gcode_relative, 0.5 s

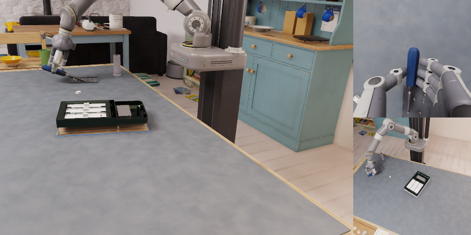R 677 -327 73, 34 -3 -94, -19 -98 -4, 21, tips 0 -23 175, 30 22 178, 0 21 178, -30 20 177. Base. Camera 809 1403 490, -40 -84 -37, -91 41 5

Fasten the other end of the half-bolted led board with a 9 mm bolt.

G91 G1 X-20.2 Y3.5 Z0.0 A0.0 B0.0 C0.0 S6.1
